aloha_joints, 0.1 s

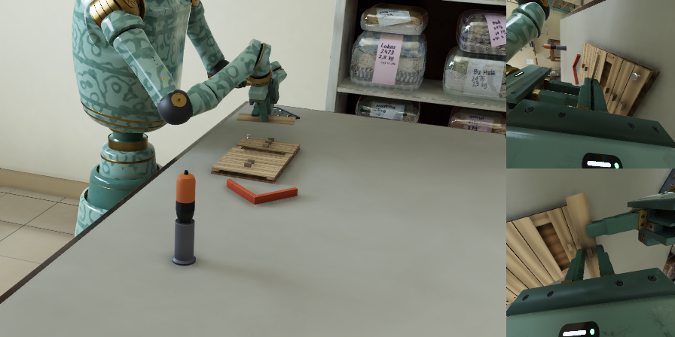R joints 49 18 -48 108 93 -116 102, 453 -14 115, 7 41 -91, 0 91 41, 24. L joints 26 26 -34 106 105 -75 49, 418 9 102, 0 -91 -42, 7 41 -91, 3. Torso joints 290. Base. Camera 902 -1881 643, -23 91 -34, 96 27 6
[0.460, 0.455, -0.592, 1.855, 1.837, -1.306, 0.855, 0.02, 0.854, 0.312, -0.830, 1.880, 1.620, -2.027, 1.777, 0.21, 0.290, 0.000, 0.000, 0.000]

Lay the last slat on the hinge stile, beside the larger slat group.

[0.460, 0.455, -0.592, 1.855, 1.837, -1.307, 0.854, 0.00, 0.847, 0.310, -0.830, 1.877, 1.607, -2.020, 1.768, 0.21, 0.290, 0.000, 0.000, 0.000]
